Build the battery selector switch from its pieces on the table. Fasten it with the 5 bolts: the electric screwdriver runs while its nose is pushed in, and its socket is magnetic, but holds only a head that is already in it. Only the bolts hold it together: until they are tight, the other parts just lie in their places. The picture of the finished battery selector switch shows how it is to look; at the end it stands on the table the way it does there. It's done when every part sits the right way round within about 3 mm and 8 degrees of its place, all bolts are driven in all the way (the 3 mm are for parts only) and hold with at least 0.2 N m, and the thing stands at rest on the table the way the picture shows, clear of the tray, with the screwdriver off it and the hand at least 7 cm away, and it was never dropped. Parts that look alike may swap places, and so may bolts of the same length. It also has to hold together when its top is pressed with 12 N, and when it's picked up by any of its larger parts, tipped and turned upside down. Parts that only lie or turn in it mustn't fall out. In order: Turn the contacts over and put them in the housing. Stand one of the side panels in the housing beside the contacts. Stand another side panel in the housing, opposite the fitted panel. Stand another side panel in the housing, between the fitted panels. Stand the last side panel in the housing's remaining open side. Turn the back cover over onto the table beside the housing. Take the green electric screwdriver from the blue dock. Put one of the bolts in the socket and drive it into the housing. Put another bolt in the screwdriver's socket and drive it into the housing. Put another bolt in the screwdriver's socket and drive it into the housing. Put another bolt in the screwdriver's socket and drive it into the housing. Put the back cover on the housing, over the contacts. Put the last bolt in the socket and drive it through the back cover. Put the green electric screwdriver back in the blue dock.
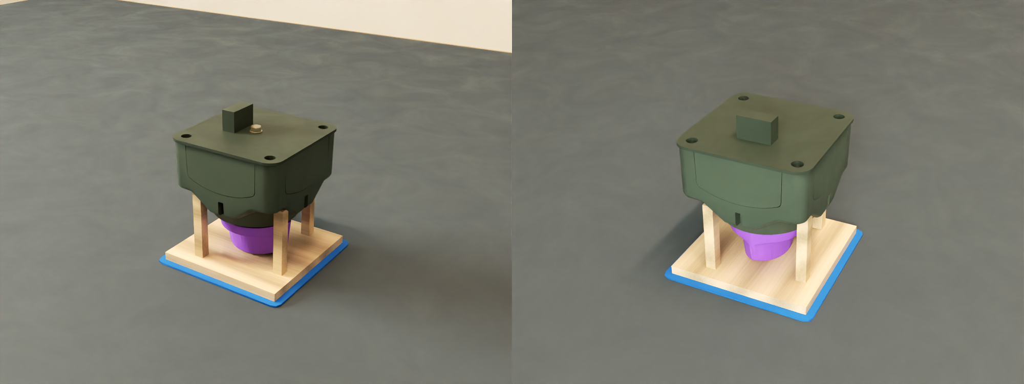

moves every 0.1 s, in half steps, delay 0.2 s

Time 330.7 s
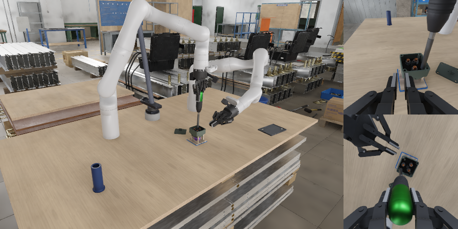C522 R535595553502600500450501414032e460489565 L554630549420538454450500587012e641558647

R499502503
hold
R500500500
hold
hold
hold
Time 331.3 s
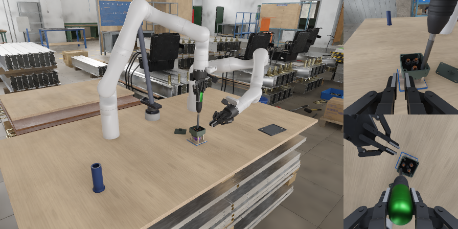C522 R535596553502600499450500414032e460489565 L554630549420538454450500587012e641558647

hold
R500500500 L497500499
R500502500 L490502495
R500506500 L480502489
R500508500 L470500484
R500510500 L470500484
R500514500 L475504487
R500514500 L482506491
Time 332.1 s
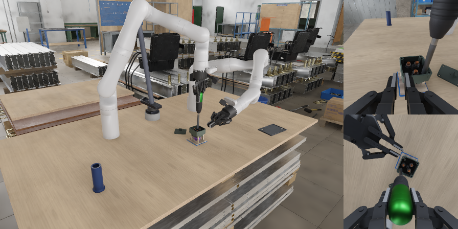C522 R535596553502600499450500414032e460489565 L550630547420538454450500587012e641559644

L490508495
L493508498
R500512500 L500510500
L500508500
L502506499
